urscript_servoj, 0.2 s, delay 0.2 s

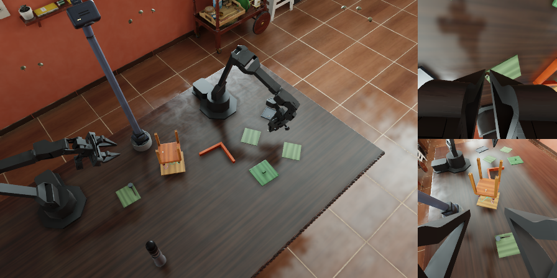R joints 74 -37 128 3 39 -3, 146 -158 266, 19 74 -65, 97 -25 0, 50. L joints -16 18 100 10 83 -19, 399 528 65, -29 -27 -92, 5 -96 27, 6. Camera 941 -272 1317, -46 34 -82, 63 77 -3
servoj([1.2855, -0.6408, 2.2341, 0.0444, 0.6816, -0.0552]) # right
rq_move(61) # right
servoj([-0.2740, 0.3172, 1.7498, 0.1807, 1.4449, -0.3252]) # left
rq_move(232) # left

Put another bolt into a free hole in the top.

rq_move(62) # right
servoj([-0.1411, 0.2808, 1.7735, 0.2674, 1.4065, -0.4974]) # left
rq_move(249) # left
